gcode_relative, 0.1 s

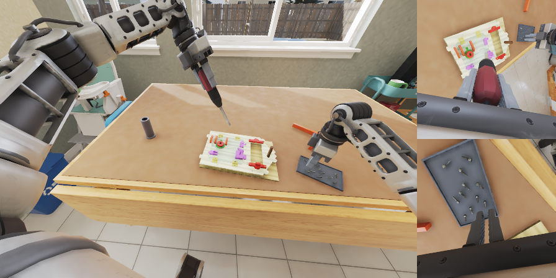R 546 -220 51, 0 0 -100, -93 35 0, 9. L 562 184 282, 0 -50 -87, -42 -79 45, 34. Base. Head 20 42. Camera 119 28 458, 70 25 -67, 34 -94 0

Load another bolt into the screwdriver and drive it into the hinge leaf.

T1 G91 G1 X0.0 Y0.0 Z0.0 A0.0 B0.0 C0.0 S9.3
T2 G91 G1 X0.0 Y0.0 Z0.0 A0.0 B0.0 C0.0 S0.4
